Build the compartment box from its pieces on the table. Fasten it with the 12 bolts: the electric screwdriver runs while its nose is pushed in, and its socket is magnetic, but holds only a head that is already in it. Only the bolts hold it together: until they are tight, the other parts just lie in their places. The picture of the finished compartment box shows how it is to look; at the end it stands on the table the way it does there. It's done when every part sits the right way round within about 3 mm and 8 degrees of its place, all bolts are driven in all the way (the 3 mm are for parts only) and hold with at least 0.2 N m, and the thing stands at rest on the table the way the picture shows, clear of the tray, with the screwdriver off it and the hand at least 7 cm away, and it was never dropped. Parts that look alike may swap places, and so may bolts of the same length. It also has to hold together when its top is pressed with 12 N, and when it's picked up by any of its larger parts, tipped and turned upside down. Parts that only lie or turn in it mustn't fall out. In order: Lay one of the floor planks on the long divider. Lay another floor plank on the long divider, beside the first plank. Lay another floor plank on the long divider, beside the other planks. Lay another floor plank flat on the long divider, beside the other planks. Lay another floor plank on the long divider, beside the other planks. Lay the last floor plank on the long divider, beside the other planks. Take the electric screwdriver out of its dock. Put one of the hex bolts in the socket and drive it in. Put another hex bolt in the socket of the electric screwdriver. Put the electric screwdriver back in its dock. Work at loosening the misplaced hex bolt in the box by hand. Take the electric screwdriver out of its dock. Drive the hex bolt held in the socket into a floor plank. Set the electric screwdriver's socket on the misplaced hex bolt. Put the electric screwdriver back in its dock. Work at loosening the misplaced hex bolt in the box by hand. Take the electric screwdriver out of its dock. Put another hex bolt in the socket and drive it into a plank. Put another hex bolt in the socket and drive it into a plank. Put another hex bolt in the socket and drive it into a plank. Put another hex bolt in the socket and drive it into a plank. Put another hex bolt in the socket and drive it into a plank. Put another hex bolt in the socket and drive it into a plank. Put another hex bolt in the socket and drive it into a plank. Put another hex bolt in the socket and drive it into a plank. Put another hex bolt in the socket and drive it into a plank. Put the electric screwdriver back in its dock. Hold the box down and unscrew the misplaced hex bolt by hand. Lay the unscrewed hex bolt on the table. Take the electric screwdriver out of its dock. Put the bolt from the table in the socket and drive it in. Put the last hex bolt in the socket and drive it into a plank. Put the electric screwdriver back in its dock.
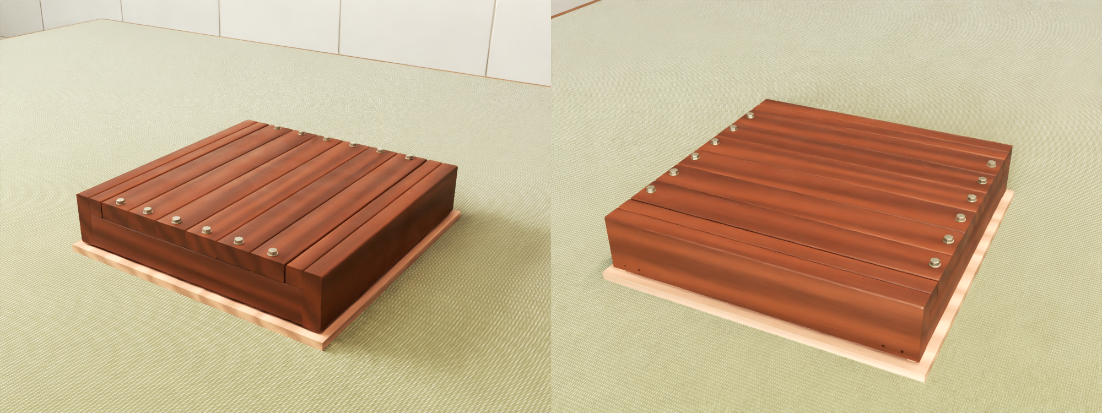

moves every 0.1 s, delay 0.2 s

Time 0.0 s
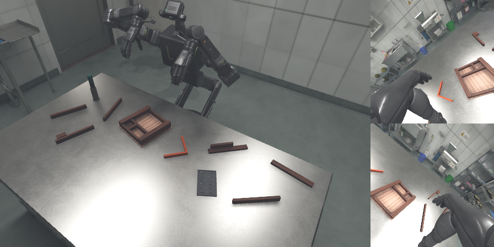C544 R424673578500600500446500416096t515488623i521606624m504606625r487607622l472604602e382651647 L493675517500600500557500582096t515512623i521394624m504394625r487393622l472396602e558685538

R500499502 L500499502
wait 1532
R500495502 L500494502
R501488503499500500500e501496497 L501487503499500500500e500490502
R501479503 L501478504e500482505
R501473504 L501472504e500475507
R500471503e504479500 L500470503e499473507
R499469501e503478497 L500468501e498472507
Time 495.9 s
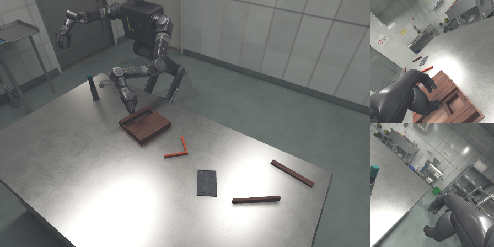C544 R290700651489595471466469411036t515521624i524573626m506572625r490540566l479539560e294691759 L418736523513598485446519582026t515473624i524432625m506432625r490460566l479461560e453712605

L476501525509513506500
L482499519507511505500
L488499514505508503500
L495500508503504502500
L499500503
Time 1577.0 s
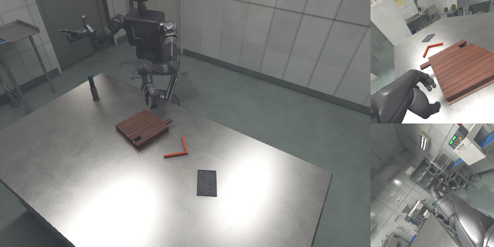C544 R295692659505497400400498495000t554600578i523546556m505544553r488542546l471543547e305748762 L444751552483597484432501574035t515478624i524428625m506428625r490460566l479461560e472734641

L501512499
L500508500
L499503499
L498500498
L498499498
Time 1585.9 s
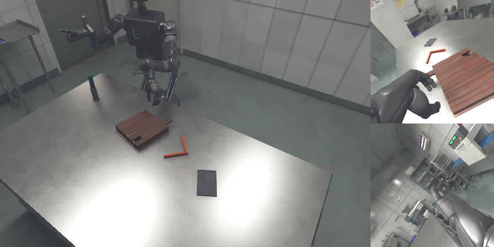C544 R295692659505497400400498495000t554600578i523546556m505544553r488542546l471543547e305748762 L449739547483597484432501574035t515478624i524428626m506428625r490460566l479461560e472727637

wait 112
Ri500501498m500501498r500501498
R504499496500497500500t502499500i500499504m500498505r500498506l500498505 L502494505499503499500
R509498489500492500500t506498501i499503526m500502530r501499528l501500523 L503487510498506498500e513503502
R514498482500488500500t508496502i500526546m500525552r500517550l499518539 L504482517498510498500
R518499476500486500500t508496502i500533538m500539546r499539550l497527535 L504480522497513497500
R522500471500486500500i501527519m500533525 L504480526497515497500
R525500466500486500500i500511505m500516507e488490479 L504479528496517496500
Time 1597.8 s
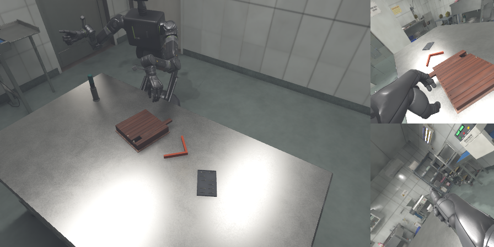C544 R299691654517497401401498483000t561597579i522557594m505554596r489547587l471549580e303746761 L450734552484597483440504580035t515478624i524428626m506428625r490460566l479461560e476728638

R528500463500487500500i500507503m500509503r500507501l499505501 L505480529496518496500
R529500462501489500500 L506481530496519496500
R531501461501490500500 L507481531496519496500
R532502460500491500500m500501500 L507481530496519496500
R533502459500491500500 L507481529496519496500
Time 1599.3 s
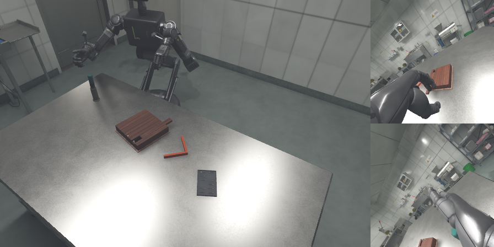C544 R347695593567498426426499433000t564596580i523581605m505584611r487578605l468569591e311742707 L457705595486595474535530589035t515478624i524428626m506428625r490460566l479461560e509731650

R513501484500497500500 L500490513499508498500
R506500492500498500500 L500493508499505499500
R502499498
hold
hold
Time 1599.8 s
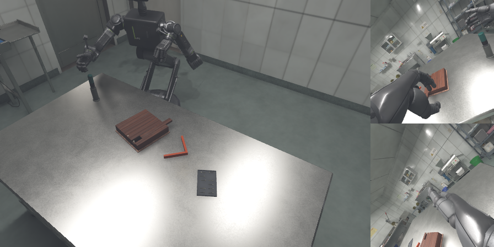C544 R355696583572498431431499428000t564596580i523581605m505584611r487578605l468569591e316738697 L457700602485595473549531581035t515478624i524428626m506428625r490460566l479461560e515727652

hold
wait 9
R500502501
R500508501
R501515501
R501519501
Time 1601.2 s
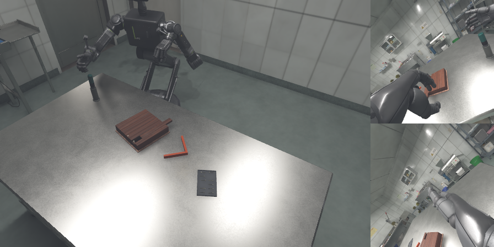C544 R355697583572498431431499428000t564596580i523581605m505584611r487578605l468569591e316738697 L457700602485595473549531581035t515478624i524428626m506428625r490460566l479461560e515727652

R501524501e504511508
R500527501
R499529501
R499529501
R500526501
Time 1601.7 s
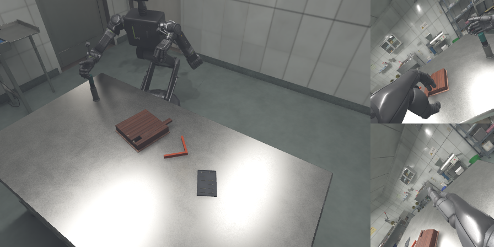C544 R356709583572498431431499428000t564596580i523581605m505584611r487578605l468569591e318743700 L457700602485595473549531581035t515478624i524428626m506428625r490460566l479461560e515727652

R500523500
R501518498
R501514497
R501509497
R500505498
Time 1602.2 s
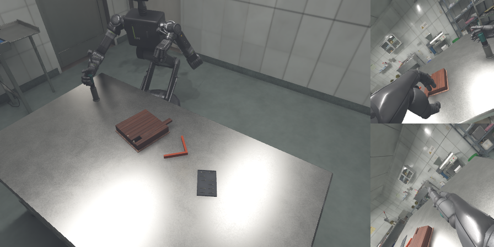C544 R356721582572498431431499428000t564596580i523581605m505584611r487578605l468569591e321749704 L457700602485595473549531581035t515478624i524428626m506428625r490460566l479461560e515727652

R500502500
R500500501
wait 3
Ri500493497m500493497r500493497l501494498
Ri500487493m500486492r500486492l502489494
Ri500488493m500486492r500487492l501490493
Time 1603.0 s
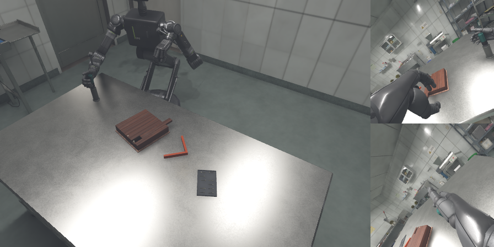C544 R356724581572498431431499428000t564596580i523581605m505584611r487578605l468569591e322750704 L457700602485595473549531581035t515478624i524428626m506428625r490460566l479461560e515727652

Ri500489491m500487491r501489491l501491492
Ri500491491m500489490r501490490l501493492
Ri500492490m500491489r500492489l501494491
Ri500493490m500493489r500493489l500500501
R499498500i500494490m500493489r500494489
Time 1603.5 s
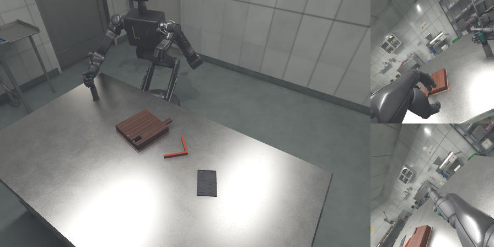C544 R356724581572498431431499428000t564596580i523563593m505564598r488559592l470554580e322750704 L457700602485595473549531581035t515478624i524428626m506428625r490460566l479461560e515727652

R499498499i499494490m500493488r500494489
R500499498i500494489m500493488r500494488
R501499498i500501502m500494488r500501502
Ri501500500m500500501r501500500l500499499
Ri500500499m500500499
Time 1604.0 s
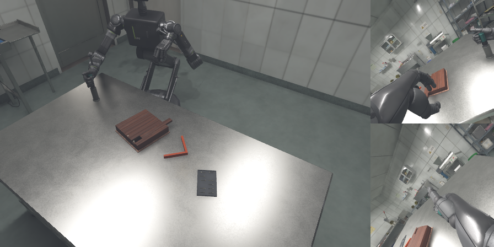C544 R357724580572498431431499428000t564596580i522553578m505553580r488549577l470554581e322750703 L457700602485595473549531581035t515478624i524428626m506428625r490460566l479461560e515727652

Ri500500499m500500499r500500499l500499498
Ri500499498r499500499l500499498
Rm500500498r499499498l500498498
Rl500499498
Ri500499498m500499497l500499498
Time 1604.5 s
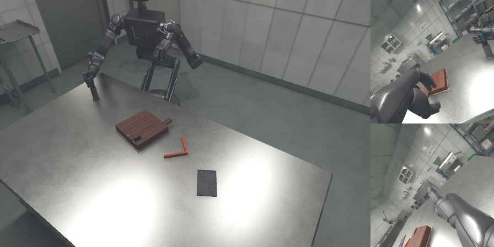C544 R357724580572499431431499428000t565595580i523553578m505550577r488549577l470553579e323749703 L457700602485595473549531581035t515478624i524428626m506428625r490460566l479461560e515727652

Rr500499498
Ri500499497
Rl500499499
Rm500499497r500499498
R500498500
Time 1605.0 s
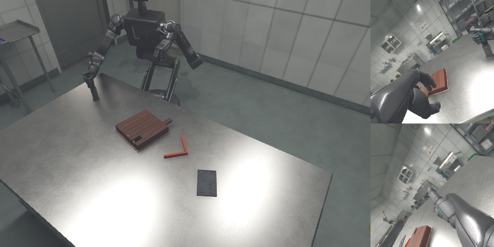C544 R357724580572499431431499428000t565595580i523551577m505549576r488548575l470551576e323749703 L457700602485595473549531581035t515478624i524428626m506428625r490460566l479461560e515727652

R500493500
R500486501r500499498e496494496
R501474501l500499499
R500466502
R500457502i500499498r500499498
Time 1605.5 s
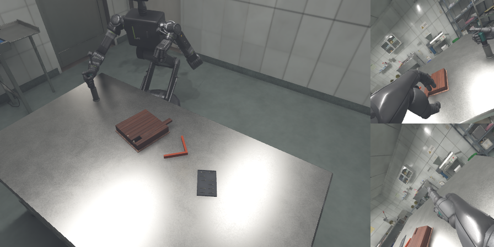C544 R357722579572499431431499428000t565595580i523551576m505548575r488547575l470550576e322749702 L457700602485595473549531581035t515478624i524428626m506428625r490460566l479461560e515727652

R499454502e491478487
R500455502i500499497m500500497r500499497
R500460502
R499470502
R499478501m500500497
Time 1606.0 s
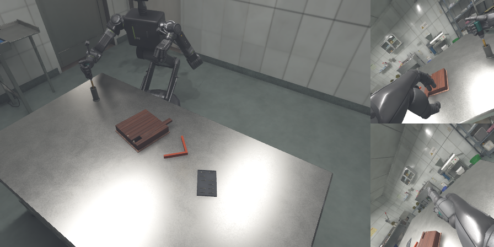C544 R357702580572498431431499428000t565595580i523550576m505548575r488546574l470550575e319740696 L457700602485595473549531581035t515478624i524428626m506428625r490460566l479461560e515727652

R499489501
hold
hold
Rm500500497
hold
hold
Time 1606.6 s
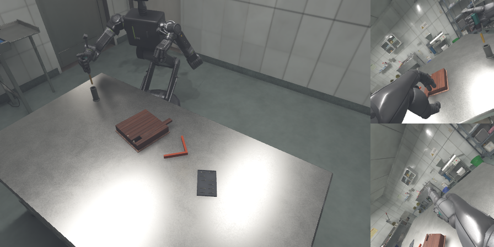C544 R357693580572498431431499428000t565595580i522550575m505548575r488545574l470549575e318736693 L457700602485595473549531581035t515478624i524428626m506428625r490460566l479461560e515727652

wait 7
Lt500501500i500499500
Lt500507502i499491502m500508495
Lt499519502i496479502m499522480
Lt500527500i494476500m500527461
Lt500525497i493478496m501518461
Li495487496m501504474
Lm500500488
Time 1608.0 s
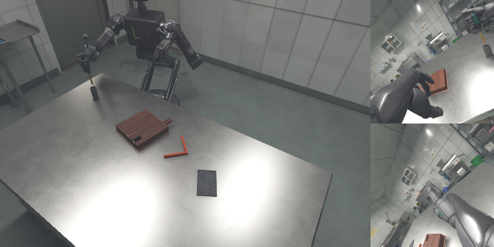C544 R357693580572498431431499428000t565595580i522550575m505548575r488545574l470549575e318736693 L457700602485595473549531581052t514497626i520407628m505452602r490460566l479461560e515727652

hold
Lm500500498
hold
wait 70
R500494502
R500488502
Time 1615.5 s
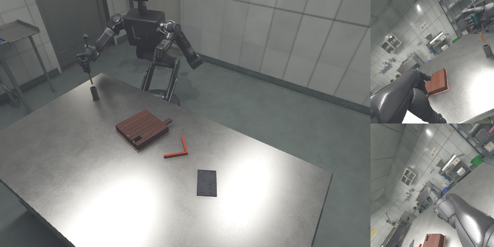C544 R357693580572498431431499428000t565595580i522550575m505548575r488545574l470549575e318736693 L457700602485595473549531581071t515512623i516396624m506456574r490460566l479461560e515727652

R500488502
Re497495498
hold
hold
hold
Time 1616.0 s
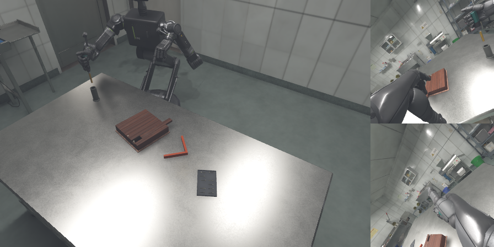C544 R357690580572498431431499428000t565595580i522550575m505548575r488545574l470549575e317734692 L457700602485595473549531581071t515512623i516396624m506456574r490460566l479461560e515727652

B500501500
B501504499
B503510497
B506517495
B508523494
B510530493
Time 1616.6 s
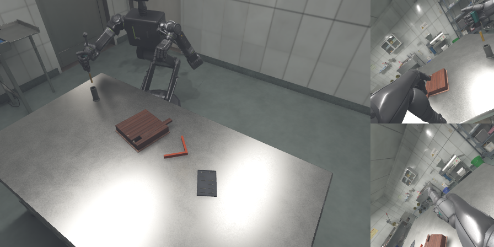C544 R357690579572498431431499428000t565595580i522550575m505548575r488545574l470549575e319734692 L458700601485595473549531581071t515512623i516396624m506456574r490460566l479461560e517727651

B512536491
B513541489
B515545488
B517550487
B518555485
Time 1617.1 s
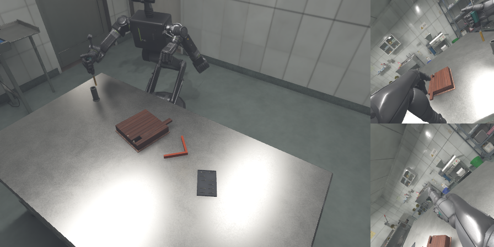C544 R367690570570498429429499430000t565595580i522550575m505548575r488545574l470549575e331734684 L468700589484595474552531580071t515512623i516396624m506456574r490460566l479461560e528727638

B519558484
B521562484
L501499501 B522564484
B523568482
B523569481
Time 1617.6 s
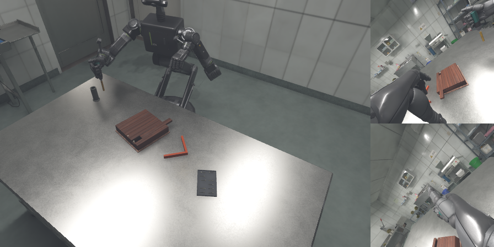C544 R383690555566498425425499434000t565595580i522550575m505548575r488545574l470549575e353734671 L485700568482595474556531577071t515512623i516396624m506456574r490460566l479461560e547727613

B523570482
R501498501 B523568483
B523569482
B523568482
B522566482
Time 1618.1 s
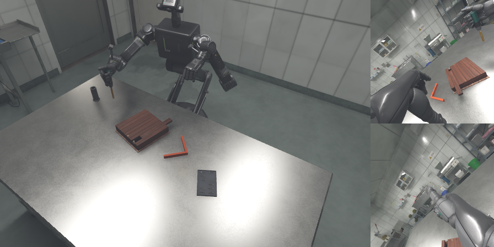C544 R402690534561498421421499439000t565595580i522550575m505548575r488545574l470549575e380734652 L504700541481595476561531573071t515512623i516396624m506456574r490460566l479461560e569727582

B522563483
B521561484
B520559485
B518555485
B516551486
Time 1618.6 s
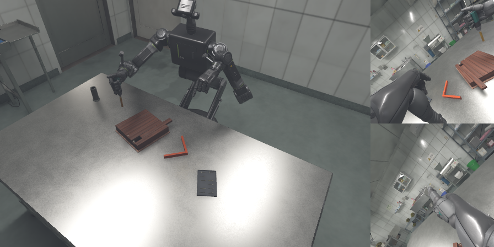C544 R417690514555498417417499445000t565595580i522550575m505548575r488545574l470549575e403734633 L520700514479595477566531569071t515512623i516396624m506456574r490460566l479461560e588727550

B514544488
B513540490
B512535491
B510528493
B507522494
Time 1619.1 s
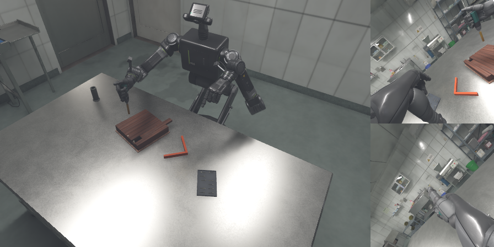C544 R429690498551498414414499449000t565595580i522550575m505548575r488545574l470549575e420734618 L531700493478595478569531565071t515512623i516396624m506456574r490460566l479461560e600727526

B505516496
B503510497
hold
hold
hold
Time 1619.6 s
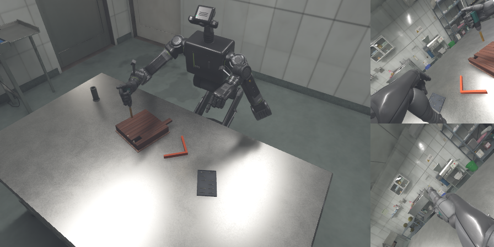C544 R433690491550498413413499450000t565595580i522550575m505548575r488545574l470549575e427734611 L536700484478595479570531564071t515512623i516396624m506456574r490460566l479461560e605727516

hold
hold
hold
hold
hold
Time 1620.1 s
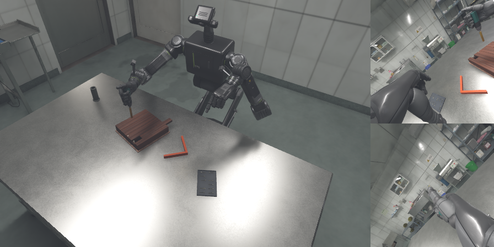C544 R433690491550498413413499450000t565595580i522550575m505548575r488545574l470549575e427734611 L535700484478595479570531564071t515512623i516396624m506456574r490460566l479461560e605727516

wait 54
L500501499t500491501i499504501
L500507493501499499500t500486501i499509501
L500515485503497497500t501486499i500512501
L500523477505496496500t500488492i500507499
L499527471505496496500t501487484i500504498
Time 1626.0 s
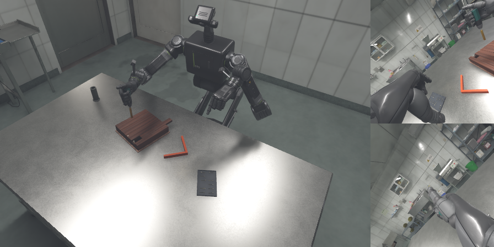C544 R433690491550498413413499450000t565595580i522550575m505548575r488545574l470549575e427734611 L536702482479596479570530565055t515501624i515405627m506456574r490460566l479461560e606728516

L499532466505495495500t501490485i500506490
L499536463506494495500t501490490i501511482
L498536463506494495500t501489496i501510484
L498535463506495494500t501489499i501509492
L498533464506495494500t500490500i501511499
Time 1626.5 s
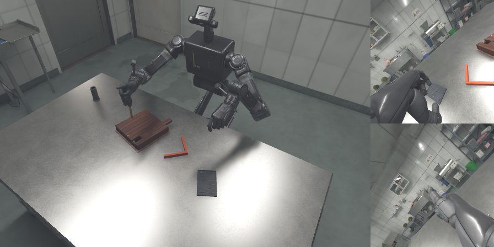C544 R433690491550498413413499450000t565595580i522550575m505548575r488545574l470549575e427734611 L536719465488599489566516574028t517482607i516421612m506456574r490460566l479461560e605730517

L499533464506494495500t500494500i501512500
L499533463506494495500i501512500
L500533464505494495500t501498500i501506500
L500534467505495495500t501496500i501505500
L500534473504496496500t500503499i501504498m500500499
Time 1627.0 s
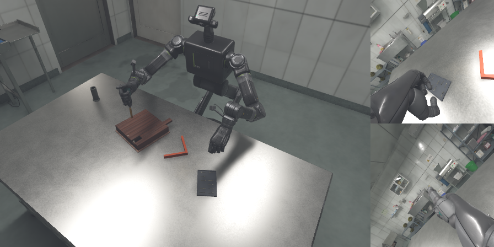C544 R433690491550498413413499450000t565595580i522550575m505548575r488545574l470549575e427734611 L536736447498600500560502580010t517470606i517435608m506456574r490460566l479461560e597730515

L500532480502497497500t500496497i502510495m500500497r500500498l500500498
L499531487501498498500t501490495i503514493m500500497r500500497l500500497
L499528494500498499500t501489495m500500497
L500524499t499505503i497492504m500501500r499500500l500500499
L501517500t499504503m500500503r500500502l500500502
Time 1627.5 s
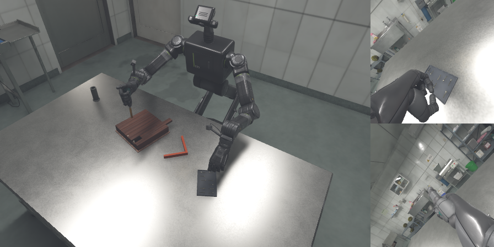C544 R433690491550498413413499450000t565595580i522550575m505548575r488545574l470549575e427734611 L536756434504600508554491584000t518462603i522450603m506456571r490459564l479461557e589729513

L500510501t500503503r500500502
Lt500500501r500500502
L500500502l500500501
hold
hold
